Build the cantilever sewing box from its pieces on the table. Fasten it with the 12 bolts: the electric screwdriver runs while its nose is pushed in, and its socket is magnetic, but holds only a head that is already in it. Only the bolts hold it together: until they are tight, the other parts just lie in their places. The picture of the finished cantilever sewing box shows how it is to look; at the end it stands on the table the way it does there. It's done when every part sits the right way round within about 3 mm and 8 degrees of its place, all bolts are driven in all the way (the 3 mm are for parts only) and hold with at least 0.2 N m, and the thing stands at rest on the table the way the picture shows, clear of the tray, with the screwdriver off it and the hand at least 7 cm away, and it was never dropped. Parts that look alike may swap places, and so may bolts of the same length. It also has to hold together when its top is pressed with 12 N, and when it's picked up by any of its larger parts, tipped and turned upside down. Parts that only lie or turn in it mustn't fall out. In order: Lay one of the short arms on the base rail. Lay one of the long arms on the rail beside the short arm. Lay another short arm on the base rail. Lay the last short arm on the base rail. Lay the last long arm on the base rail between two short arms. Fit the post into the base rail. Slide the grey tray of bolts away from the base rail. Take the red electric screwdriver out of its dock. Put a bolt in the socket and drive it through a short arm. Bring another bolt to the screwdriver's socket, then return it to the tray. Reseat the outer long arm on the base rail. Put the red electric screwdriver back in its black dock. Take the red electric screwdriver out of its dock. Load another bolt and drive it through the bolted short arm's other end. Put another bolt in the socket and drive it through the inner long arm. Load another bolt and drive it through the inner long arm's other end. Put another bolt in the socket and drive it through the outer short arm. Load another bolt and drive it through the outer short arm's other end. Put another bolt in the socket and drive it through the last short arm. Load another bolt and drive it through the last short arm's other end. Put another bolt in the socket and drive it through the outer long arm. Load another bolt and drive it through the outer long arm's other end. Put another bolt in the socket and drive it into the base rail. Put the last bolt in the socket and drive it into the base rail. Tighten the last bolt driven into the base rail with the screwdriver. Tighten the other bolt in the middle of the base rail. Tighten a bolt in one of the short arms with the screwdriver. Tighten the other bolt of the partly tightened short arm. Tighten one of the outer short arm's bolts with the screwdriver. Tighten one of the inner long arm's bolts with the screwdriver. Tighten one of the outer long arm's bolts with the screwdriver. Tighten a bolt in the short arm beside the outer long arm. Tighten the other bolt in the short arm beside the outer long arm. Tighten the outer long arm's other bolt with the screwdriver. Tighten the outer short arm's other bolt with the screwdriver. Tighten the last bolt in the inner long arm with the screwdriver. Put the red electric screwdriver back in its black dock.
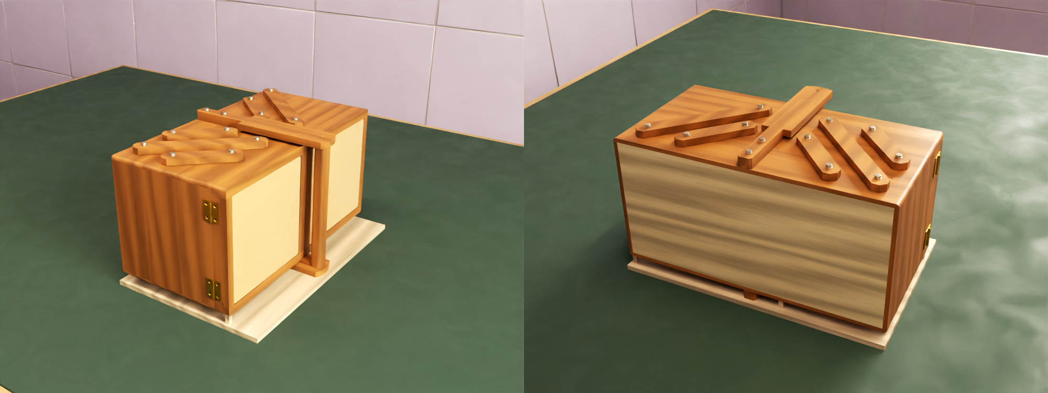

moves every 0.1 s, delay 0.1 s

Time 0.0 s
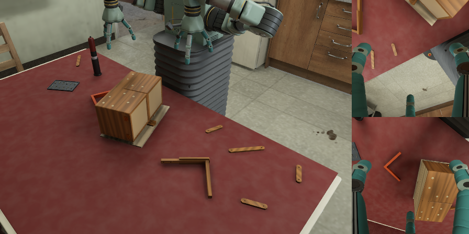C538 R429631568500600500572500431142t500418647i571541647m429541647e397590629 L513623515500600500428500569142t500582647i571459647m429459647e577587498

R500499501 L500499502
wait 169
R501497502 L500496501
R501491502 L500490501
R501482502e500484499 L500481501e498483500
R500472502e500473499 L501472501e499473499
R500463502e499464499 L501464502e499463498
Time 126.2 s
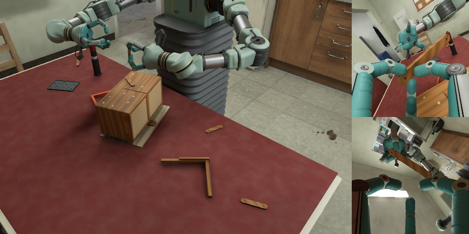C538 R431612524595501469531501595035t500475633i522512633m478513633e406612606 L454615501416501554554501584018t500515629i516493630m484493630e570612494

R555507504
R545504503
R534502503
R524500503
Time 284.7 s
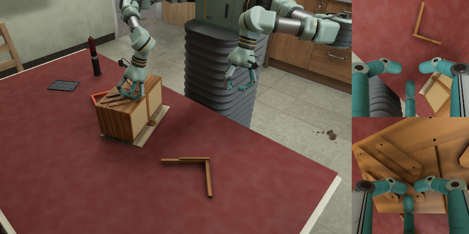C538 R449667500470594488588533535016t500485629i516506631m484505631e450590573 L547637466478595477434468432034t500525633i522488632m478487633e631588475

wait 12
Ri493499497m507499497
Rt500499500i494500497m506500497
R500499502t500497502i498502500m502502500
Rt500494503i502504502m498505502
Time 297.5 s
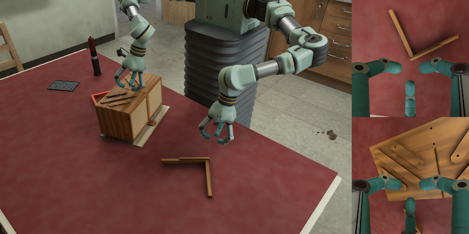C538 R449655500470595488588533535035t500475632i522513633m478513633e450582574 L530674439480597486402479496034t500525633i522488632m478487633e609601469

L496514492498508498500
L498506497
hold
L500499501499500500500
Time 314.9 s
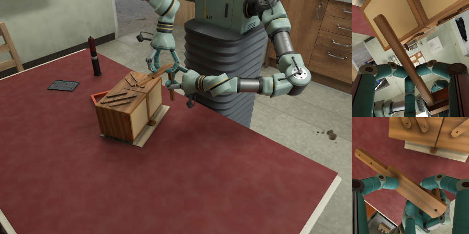C538 R482635496486595472564530571045t500470633i527515633m473515633e455570573 L491651509423524559439502421011t500518631i510493630m491494630e607635479

Rt500509494i486492492m514492492
Rt500508496m511494494
R500498501t500496502i503503502m497503502 Lt500491496i493505494m506504495
Rt500496504i501503502m500503502
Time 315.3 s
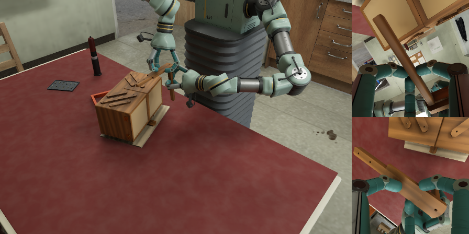C538 R482635496486595473564530571032t500478629i522511630m477511630e455570573 L491651508423524559439502421011t500518631i509493630m491494630e607634479

Rt500499502i497500500m504500500
Rt500506498i491495496m510495496 Li496507495m504506495
Rt500509496i487493493m513493493 Li497507496
hold
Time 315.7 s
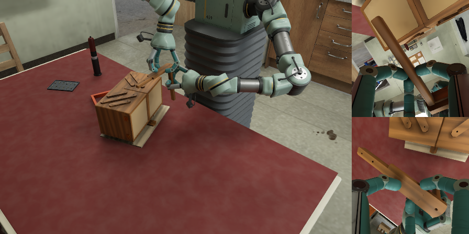C538 R482635496486595473564530571033t500477630i523511632m478512632e455570573 L491651509423524559439502421010t500517631i507492629m492492629e607634479

hold
Rt500499501i491498496m509498496 Lt500491495i498508496
hold
R499497502t500494504i498502501m502502501 Lm504507495
Ri497503501m502503501 Li498508497
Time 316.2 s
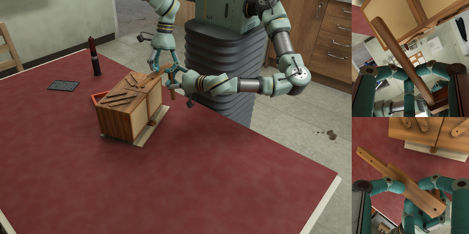C538 R482635496486595473564530571030t500481629i523510631m478510632e455570573 L491651508423524559439502421010t500517631i507492629m492493629e607634479

Ri497503501m503503501
Rt500499501i496501500
Rm505500499
Ri495500499 Li499509496
Ri495499498m506499498
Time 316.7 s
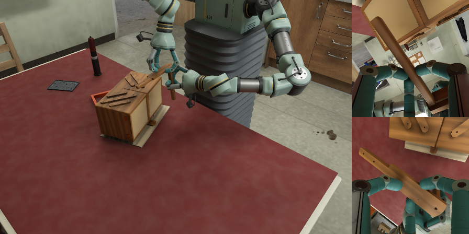C538 R482634496486595472564530571035t500476633i523513634m477513634e455569573 L491652509423524559439502421010t500517631i507492629m492493629e607635479

Ri494499498
Rm506499497 Li499509497
Rm507499497
Ri493499497
Rm507499497
Rm508498496
Ri492498497 Li500509497
Ri492498496
Rm509498496 Lt500491494
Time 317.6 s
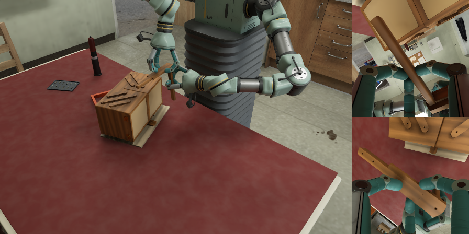C538 R482635496486595473564530571034t500476633i523512634m477512633e455570573 L491651509423524559439502421010t500517631i507492629m492493629e607634479

Ri491499496 Lm503507495
Ri491499496 L500499502t500495497i499504499m502504498
Rm510499496 Lt500499500i500501500m500501500
Lt500501500i501499500m499499500
Ri490499496m510498495 L501499501t500503500i503499500m497499500
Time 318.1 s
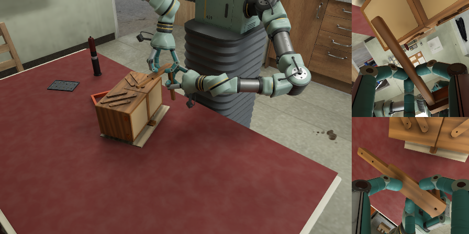C538 R482635496486595473564530571034t500476633i522512633m477512633e455570573 L491651509423524559439502421011t500518632i507492630m492492630e607634479

Rm511498495 L503498499t500500499i501500500m499500500
L507497496t500501500i502499500m498500500
R499499502500501500500 L514495491t500508501i510496501m491496501
R498500503500503500500i489499495m512499495 L521492485t500510501i512496502m489495502
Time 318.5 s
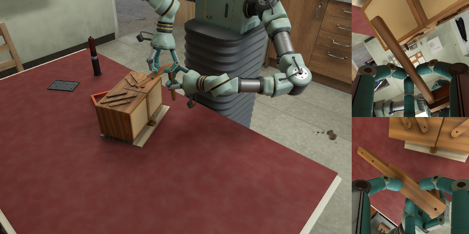C538 R482635496486595472564530571034t500476633i522512633m478512633e455570573 L492651508423524559439502421015t500520632i509491629m490491630e608634479

R496502504501507500500 L529489479t500506500m490496502
R494504505502512499500 L537487473t500501500i506499502m494498502
R491506507503518499500i488499495 L539487472t500498500
R489508508503522499500m513498495 L535489476i502500501m498500501
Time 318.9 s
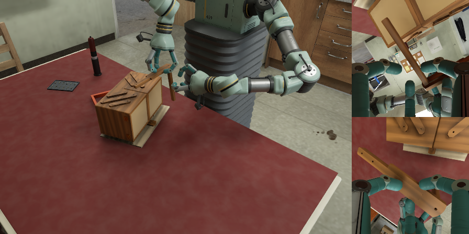C538 R480636497484596475571528565034t500476633i522512633m478512633e455570572 L502648500423524559439502420035t500527632i521487632m479487632e617631479

R488510509503524499500 L525491484
R487511509503525500500 L515494491
R487511509503525500500i487498494m513499494 L507497497
R487511508503526500500
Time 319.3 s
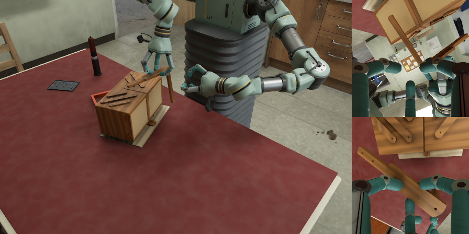C538 R477639499481596482583526549034t500476633i522512633m478512633e455571572 L508646495423524559439502420035t500526632i522487632m478487632e622628479

R487511508502526501500m514499494
R488511509502526501500i486498494
R488510509502526502500
R488511510502526502500m514498493
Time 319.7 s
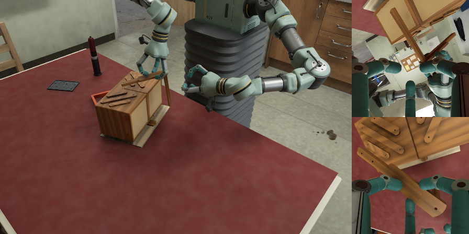C538 R473643501476597490593525525034t500476633i522512633m478512633e456573570 L509647495423524559439502421035t500526632i522487632m478487632e622628479

R488511510502525502500i486498493
R489511510501525502500i485498493m515498493
R489511509501525503500
R489511509501526503500
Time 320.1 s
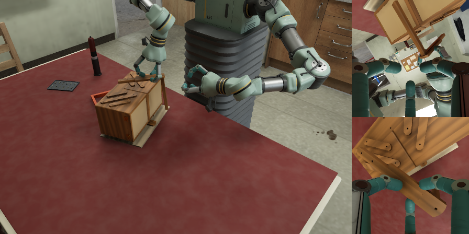C538 R469647504473596500596527498034t500476633i522512633m478512633e457575568 L509647495423524559439502421035t500526632i522487632m478487632e622628479

R489511510501525504500
R490511510501524504500i484498493
R491509510501521504500m515498492
R493507508501517503500i484498492m516498492
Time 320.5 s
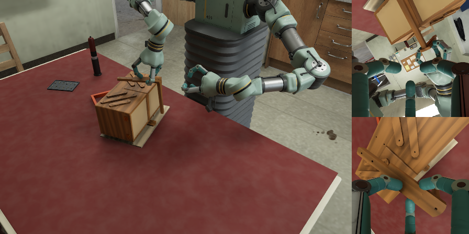C538 R466650507470595507592530477033t500476633i522512633m478512633e458577567 L509647495423524559439502421035t500526632i522487632m478487632e622628479

R495504506500512502500
hold
Ri483498492
hold
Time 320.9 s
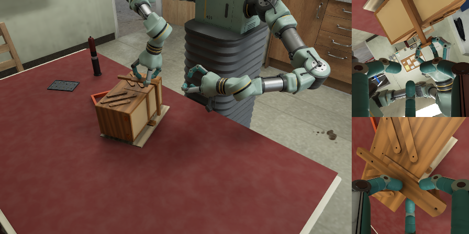C538 R465652508470595512588532465033t500476633i522512633m478512633e459579566 L509647495423524559439502421035t500526632i522487632m478487632e622628479

hold
Rm517498492
hold
Ri482498491
Rm517498491
hold
hold
Rm518498491
Ri481498491
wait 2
Ri481498490
hold
Rm519498491
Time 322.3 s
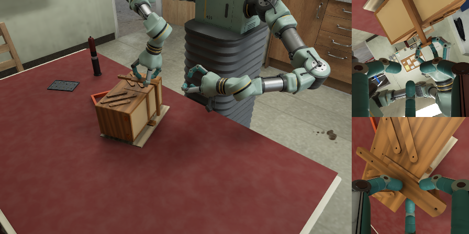C538 R465652508470595512588533465033t500476633i522512633m478512633e459579566 L509647495423524559439502421035t500526632i522487632m478487632e622628479

Ri480497490
Rm519498490
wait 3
Rm520498490
R498502503
R494511504501500500500i479497489
R489521507502499501500
R484530508
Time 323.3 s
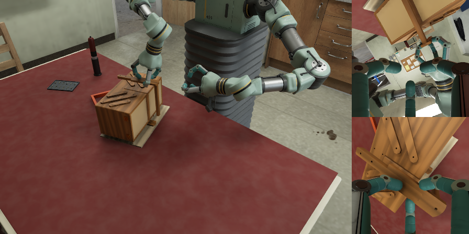C538 R464653508470595512588533465033t500476633i522512633m478512633e459579566 L509647495423524559439502421035t500526632i522487632m478487632e622628479

R483532509m520497489
R487528508m521497489
R492520505
R497512503 L500498502
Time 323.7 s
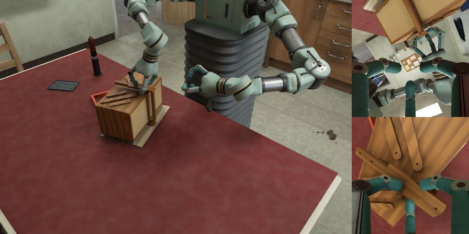C538 R460662510469594513588534466033t500476633i522512633m478512633e457585567 L509647495423524559439502421035t500526632i522487632m478487632e622628479

R499507502
Ri478497489
hold
hold
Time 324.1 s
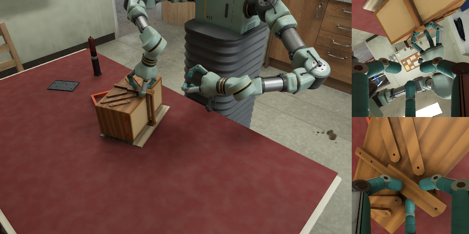C538 R459665511469594513588534466033t500476633i522512633m478512633e456588567 L509646495423524559439502421035t500526632i522487632m478487632e622628479

Ri478497488
Rm522497488
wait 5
Rm523497488
hold
hold
Ri477497488
hold
hold
hold
hold
Ri477497487m524497487
hold
hold
R500500502
Rt500498500i478498488m522498488
Rt500495500i481500489m520500489
Ri482500489m519501489
Ri483501489m518501489
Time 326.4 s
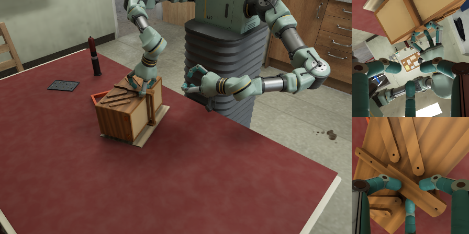C538 R459665511469594513588534466035t500473633i522512632m478512632e456588567 L509646495423524559439502421035t500526632i522487632m478487632e622628479

Rm517501490
Ri483501491
Rm516501492
Rt500496502i487503495m512503495
Rt500496501i488503495m511503495
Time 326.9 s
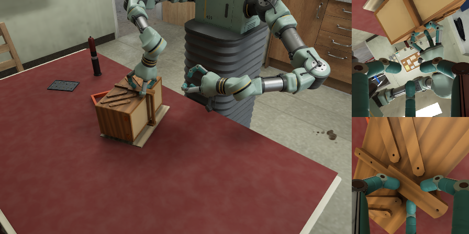C538 R459666511469594513588534466038t500471633i522514631m478514631e456588567 L509646495423524559439502421035t500526632i522487632m478487632e622628479

Ri490503496m510503497
Ri491502497m509502497
Ri492502498m508502498
Ri493502499m507502499
Ri494502499m506503499
Ri495502500m505503500
Ri496502500m504503500
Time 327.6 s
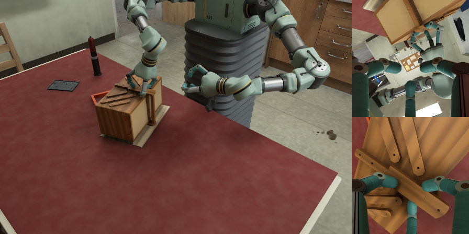C538 R459665511469594513588534466044t500467634i523517632m478518631e456588567 L509646495423524559439502421035t500526632i522487632m478487632e622628479

Ri497502500m503503501
Ri497502501m502502501
Ri498502501m501502501
Ri499501501m500502501
Ri500501500m499502501
Rm498502501
Ri501501500
Ri503501502m496502503
Rt500499501i504501503m495502504
Ri505501504m493502505
R500501502i505500503m493502504
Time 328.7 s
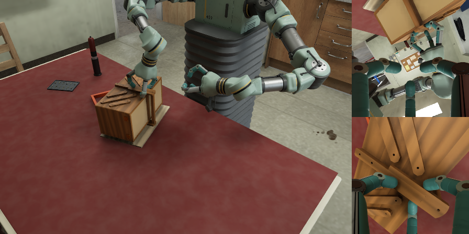C538 R459665511469594513588534466047t500467634i525518634m476519633e456588567 L509646495423524559439502421035t500526632i522487632m478487632e622628479

Ri506500503m492502504
Ri506500503m491501504
Ri506501503m490501504
hold
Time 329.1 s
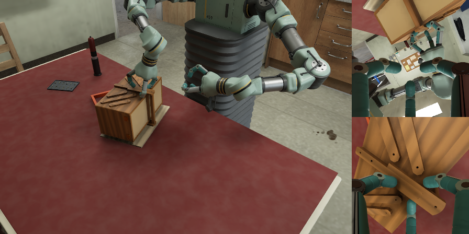C538 R459665511469594513588534466050t500466635i528516636m472517635e456587567 L509646495423524559439502421035t500526632i522487632m478487632e622628479

Ri505502502m491502503
Rt500499501i505502502
Rm492504503
Ri505503502
Rm493504502
Ri505503501m493505502
Rm494505502
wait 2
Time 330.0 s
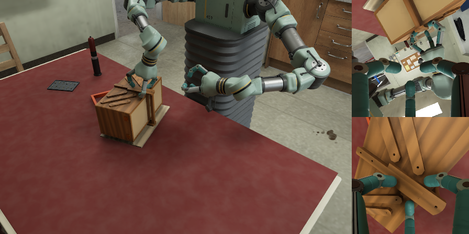C538 R459665511469594513588534466054t500466636i531517635m469517635e456587567 L509646495423524559439502421035t500526632i522487632m478487632e622628479

Ri504503502
Rm496505503
hold
hold
Ri503503502
hold
Rm497505503
hold
Ri502503502m497505502
hold
hold
hold
Ri501503501m498505502
hold
hold
hold
hold
Ri500502501m499505502
hold
hold
hold
hold
Ri499502501m500506502
hold
hold
hold
hold
Ri498502501m500505501
hold
Rm501505501
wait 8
Ri500501501m501504502
hold
hold
hold
Ri499502500
hold
hold
hold
hold
Ri501501501
hold
hold
Rm499504502
R500500503i502501501 L500495502
R500495503i501501501 L500491502
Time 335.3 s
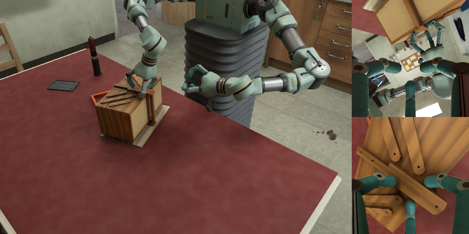C538 R459665510469594512588534466053t500465636i529518635m471517636e456587567 L509646495423524559439502421035t500526632i522487632m478487632e622628479

R498485504502499500500i502501501 L500484502
R496474505502498499500t500501499i500499499m501502499 L500479502
R489469507504494497500t500503499i497498499m502497499 L500477502
R481472511505490495500t500506498i492495497m507493497 L501480501
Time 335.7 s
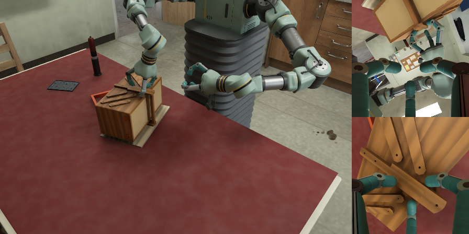C538 R458662511469594513588534467055t500466635i530518636m470520637e456585568 L509643495423524559439502421035t500526632i522487632m478487632e622627478

R472482517507486492500t500508497i489493496m510491496 L500486501
R464490522509482490500t500508497i489493495m511492495 L500491501
R460497525509480488500t500498500i502501499m498501498
R458500526509478487500t500494501i504503501m496502500
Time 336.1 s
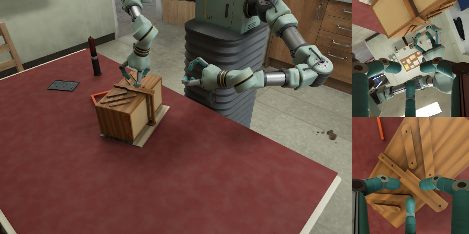C538 R452656515473595516593530480033t500474632i520512632m479512633e452580572 L509639495423524559439502421035t500526632i522487632m478487632e623624478

R457501527508478486500t500501500i502501501m498501501
R456501528507477486500t500502499i501500500m500500501
R455502530506477486500
R455503531505477486500t500502500i499500500m501500500 L500499502
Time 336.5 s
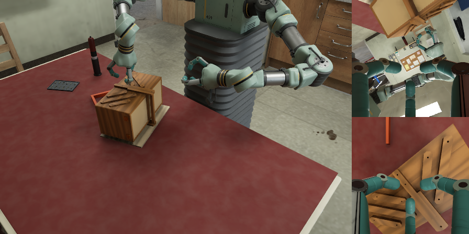C538 R440656522483597519599517504037t500473633i523513632m477513633e446580580 L509638495423524559439502421035t500526632i522487632m478487632e623624478

R455507533503477486500t500503499i497499499m503498498
R455511535502477487500t500506498i494497497m507496496
R456516537501476487500t500507497i491495495m509495495
R456520537501476487500t500507497i490494495m509495495
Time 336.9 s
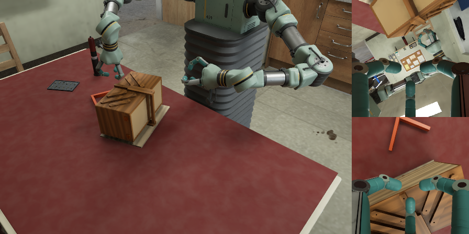C538 R427658532492598521596502527031t500476631i521512631m480512631e440582588 L509638495423524559439502421035t500526632i522487632m478487632e623624478

R456524538500476487500t500506498m507496497
R456526539499475488500t500505499i495497498m505497498
R457526541497475488500t500496504i507504505m493504505
R458527542496475489500t500494504
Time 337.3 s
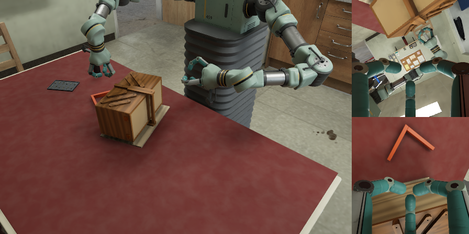C538 R414665542500598520586489550012t500484629i511506627m489506627e436587595 L509638495423524559439502421035t500526632i522487632m478487632e623624478

R459526543496476489500
R461527542496476490500i503502502m497502502
R467523536496480492500
R474518528496484495500
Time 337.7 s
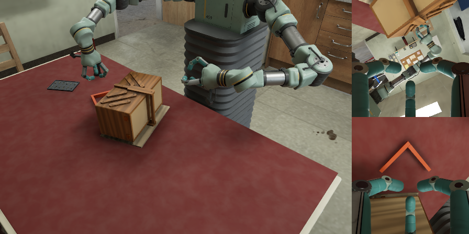C538 R401673555507598518569482570027t500478632i519511632m481511632e432593602 L509638495423524559439502421035t500526632i522487632m478487632e623624478

R485510518497490497500
R492504510
R498501505
hold
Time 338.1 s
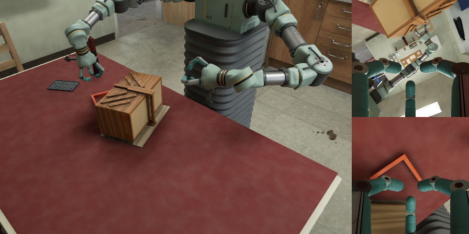C538 R395678562510598515558482580028t500478633i519511632m481511632e431597605 L508638495423524559439502421035t500526632i522487632m478487632e623624478

hold
hold
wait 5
B500497500
B499490500
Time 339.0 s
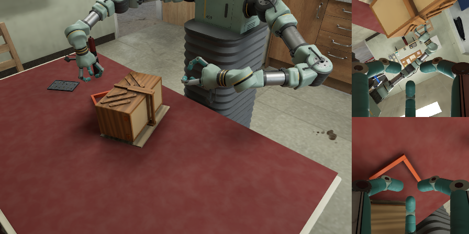C538 R395678562510598515557482580028t500478633i519511632m481511632e431598605 L508638495423524559439502421035t500526632i522487632m478487632e622624478

B499482500
B498473500
B498464500
B497456500
